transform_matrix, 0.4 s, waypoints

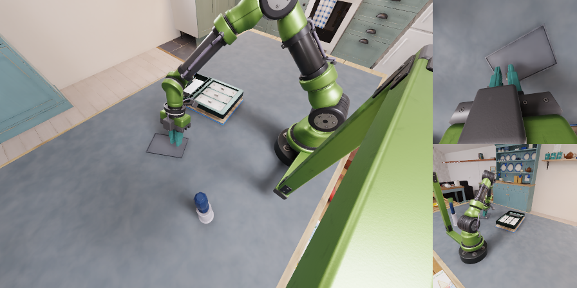R 367 301 40, -7 30 -95, 97 23 0, 16. Camera 27 448 533, 36 -41 -84, -75 -67 0
matrix: -0.216 0.974 -0.074 0.367 0.926 0.228 0.301 0.301 0.309 -0.003 -0.951 0.040; gripper: 0.016

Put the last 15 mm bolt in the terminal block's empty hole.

matrix: -0.215 0.974 -0.073 0.370 0.926 0.227 0.300 0.292 0.309 -0.003 -0.951 0.036; gripper: 0.015
